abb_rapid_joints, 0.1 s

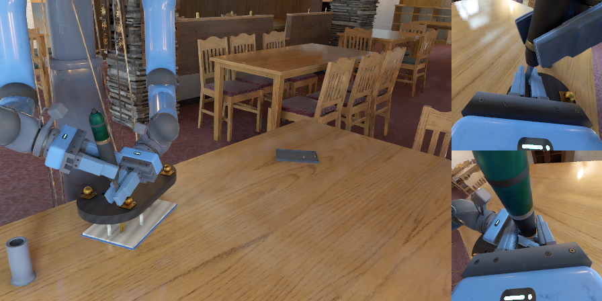R joints 15 1 101 65 -82 117, 530 -129 212, 45 80 -39, 83 -54 -16, 38. L joints -27 6 84 49 -41 123, 528 -129 136, 45 -78 -43, -87 -50 0, 13. Torso joints 724. Base. Camera 1291 -403 573, -74 55 -38, 58 81 3
T_ROB_R: MoveAbsJ [15.0,1.4,101.0,64.6,-82.3,117.3], vmax, fine, tool0;
T_ROB_R: g_MoveTo 37.9;
T_ROB_L: MoveAbsJ [-26.5,5.6,84.0,48.6,-41.0,122.8], vmax, fine, tool0;
T_ROB_L: g_MoveTo 12.8;
Set_torso [724.4];
Set_base [0.0,0.0,0.0];

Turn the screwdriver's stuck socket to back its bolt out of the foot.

T_ROB_R: MoveAbsJ [15.1,1.5,100.9,64.6,-82.4,117.2], vmax, fine, tool0;
T_ROB_R: g_MoveTo 37.0;
T_ROB_L: MoveAbsJ [-26.8,6.5,82.6,48.5,-40.4,122.9], vmax, fine, tool0;
T_ROB_L: g_MoveTo 0.5;
